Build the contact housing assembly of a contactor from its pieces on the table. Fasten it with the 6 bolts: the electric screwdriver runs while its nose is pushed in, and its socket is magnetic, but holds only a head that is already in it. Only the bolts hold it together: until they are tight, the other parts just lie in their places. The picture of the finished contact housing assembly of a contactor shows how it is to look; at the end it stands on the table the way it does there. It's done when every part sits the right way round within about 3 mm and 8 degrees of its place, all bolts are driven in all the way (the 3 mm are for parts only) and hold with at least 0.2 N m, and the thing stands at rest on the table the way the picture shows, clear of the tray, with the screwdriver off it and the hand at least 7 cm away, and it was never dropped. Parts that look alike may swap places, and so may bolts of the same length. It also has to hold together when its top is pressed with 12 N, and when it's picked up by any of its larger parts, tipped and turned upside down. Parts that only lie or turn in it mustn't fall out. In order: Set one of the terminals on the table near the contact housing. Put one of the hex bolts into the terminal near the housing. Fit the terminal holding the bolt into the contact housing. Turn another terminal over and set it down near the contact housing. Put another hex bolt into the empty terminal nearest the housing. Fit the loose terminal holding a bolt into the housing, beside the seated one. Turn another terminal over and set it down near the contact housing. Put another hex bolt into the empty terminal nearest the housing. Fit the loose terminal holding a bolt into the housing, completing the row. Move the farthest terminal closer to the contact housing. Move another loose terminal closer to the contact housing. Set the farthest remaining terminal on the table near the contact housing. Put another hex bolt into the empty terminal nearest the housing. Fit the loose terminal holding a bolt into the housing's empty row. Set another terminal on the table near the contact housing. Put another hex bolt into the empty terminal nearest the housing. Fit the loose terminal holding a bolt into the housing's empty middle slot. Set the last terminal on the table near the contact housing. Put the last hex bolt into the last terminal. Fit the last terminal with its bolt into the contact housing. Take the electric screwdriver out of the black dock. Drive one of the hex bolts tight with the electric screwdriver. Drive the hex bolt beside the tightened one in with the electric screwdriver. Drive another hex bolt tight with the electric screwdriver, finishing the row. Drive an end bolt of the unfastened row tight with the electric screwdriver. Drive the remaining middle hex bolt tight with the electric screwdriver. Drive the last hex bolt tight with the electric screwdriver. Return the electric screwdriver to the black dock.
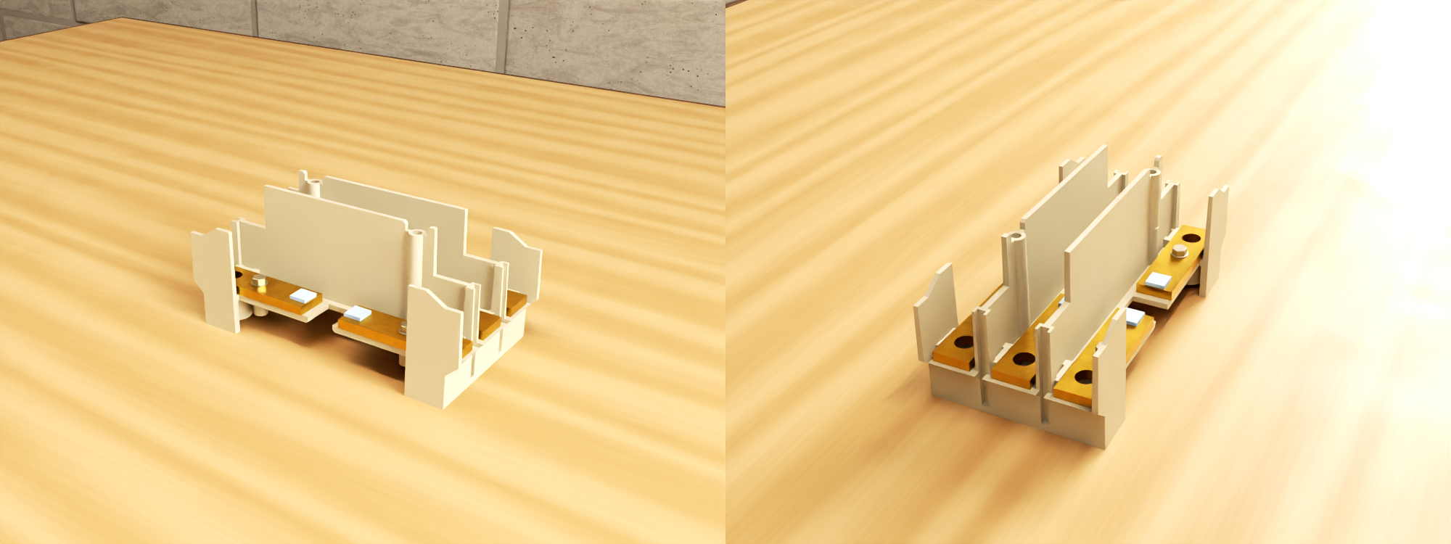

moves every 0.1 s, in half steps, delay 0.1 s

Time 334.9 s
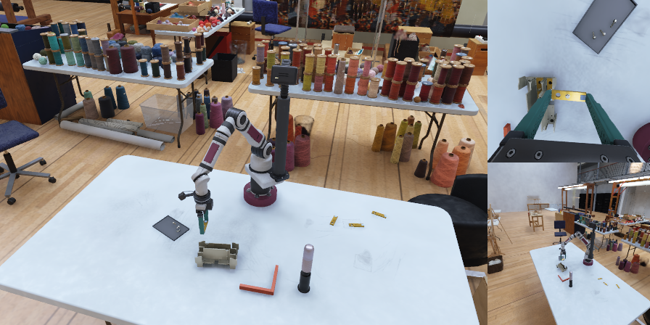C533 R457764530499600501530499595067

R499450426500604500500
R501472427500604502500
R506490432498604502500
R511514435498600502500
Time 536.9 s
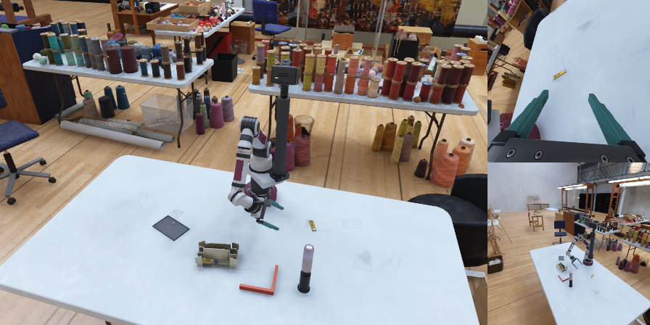C533 R544764544575562524481554418080

R595530552458486465500
R596534550457490471500
R596536550456494477500
R588544549458496485500
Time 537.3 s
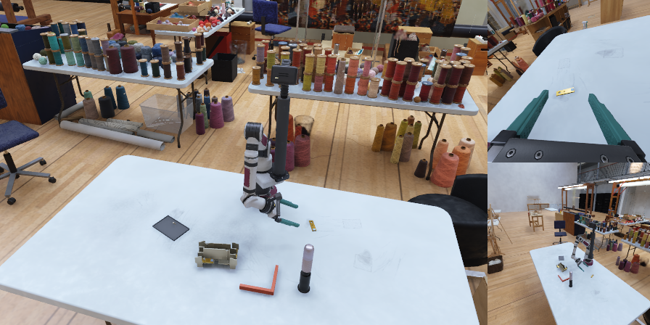C533 R562769553585549517499534406080

R574554546461496492500
R554558536470498498500
R532554525478498499500
R516538513487500501500
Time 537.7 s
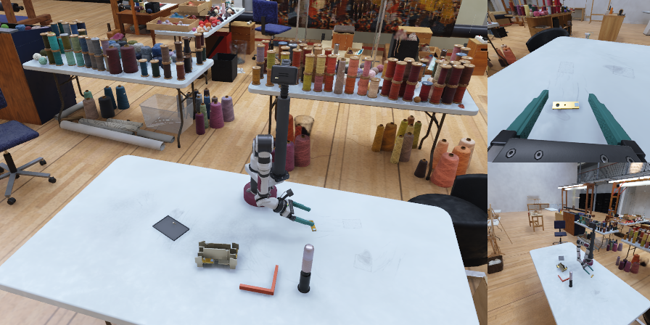C533 R578778562589546507504507400080

R505522507
R499508504500500502500
hold
hold
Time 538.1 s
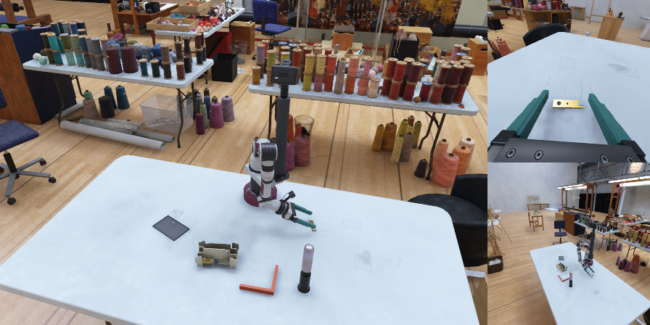C533 R580784564588546504504502400080

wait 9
R500502500
R500506498500498500500
R501512496500494500500
R501520496500492500500
